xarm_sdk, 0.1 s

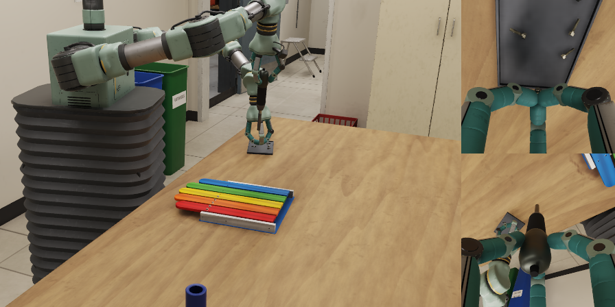R 533 58 1088, -6 23 -97, -99 -17 2, 28, tips 0 -25 144, 18 10 143, -18 10 143. L 528 286 795, 13 -12 -98, 75 66 2, 0, tips 0 7 133, 7 -4 133, -6 -4 132. Base. Camera 621 -1565 1421, -10 94 -34, 99 12 2
right.set_servo_cartesian([533.4, 57.9, 1087.5, 178.8, 13.5, -80.6])
right.set_gripper_position(169)
right.move_thumb(0.0, -25.3, 144.2)
right.move_index(18.1, 9.7, 143.2)
right.move_middle(-18.1, 10.0, 143.3)
left.set_servo_cartesian([528.0, 285.7, 795.3, 179.1, 10.2, 131.0])
left.set_gripper_position(0)
left.move_thumb(0.0, 7.1, 133.4)
left.move_index(6.6, -4.5, 133.5)
left.move_middle(-6.4, -3.7, 132.0)
base.move(0.0, 0.0, 0.0)

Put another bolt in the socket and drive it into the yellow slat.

right.set_servo_cartesian([533.2, 57.8, 1088.5, 178.8, 13.5, -80.6])
right.set_gripper_position(79)
right.move_thumb(-1.0, -9.1, 137.0)
right.move_index(6.6, 2.7, 137.4)
right.move_middle(-1.1, -4.0, 131.4)
left.set_servo_cartesian([527.9, 285.8, 795.3, 179.1, 10.2, 131.0])
left.move_thumb(0.0, 3.1, 131.1)
left.move_index(-0.3, 0.5, 128.2)
left.move_middle(-2.0, -0.9, 129.1)
base.move(0.0, -0.2, 0.0)
